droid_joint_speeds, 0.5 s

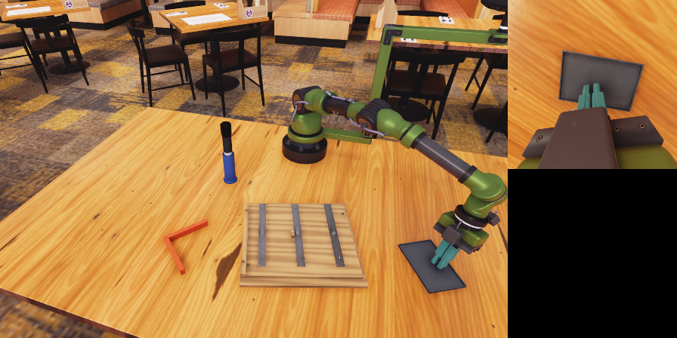R joints -42 71 28 38 -72 94 78, 422 430 24, 20 -19 -96, -68 -74 0, 6. Camera 1059 164 720, -75 -26 -60, -31 95 -2

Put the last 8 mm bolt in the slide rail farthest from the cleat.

[0.22, -0.26, 0.12, 0.54, 0.03, -0.42, -0.31, 1.00]
